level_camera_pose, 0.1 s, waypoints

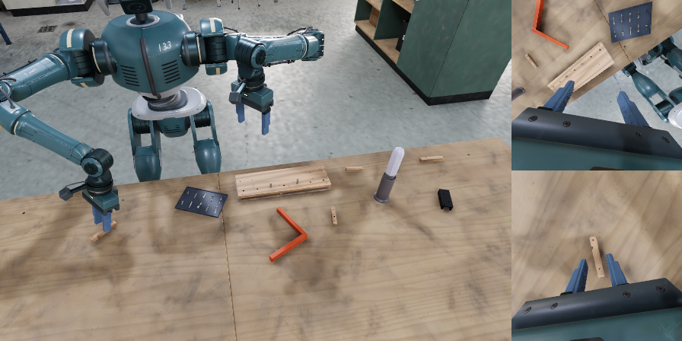R -469 779 576, -19 95 -24, -78 0 63, 35. L -19 558 754, 0 100 0, -76 0 65, 80. Base. Camera 819, -1 70 71, 100 2 0
R383695394481595476422500563035 L495639438500600500424500565080 B500500500

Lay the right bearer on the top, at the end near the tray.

R383697394481595476422500562035 L495640439 B500501500
